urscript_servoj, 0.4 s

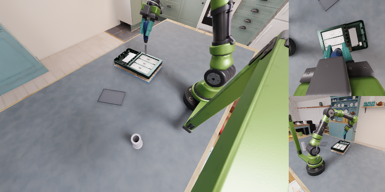R joints 10 28 -9 77 -2 107 -153, 448 -26 235, -4 50 -87, 100 9 1, 33. Camera 27 448 533, 36 -41 -84, -75 -67 0
servoj([0.1804, 0.4861, -0.1557, 1.3514, -0.0430, 1.8641, -2.6641])
rq_move(167)

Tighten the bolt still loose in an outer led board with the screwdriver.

servoj([0.2205, 0.2843, -0.1666, 1.6381, -0.0582, 1.7980, -2.7263])
rq_move(255)
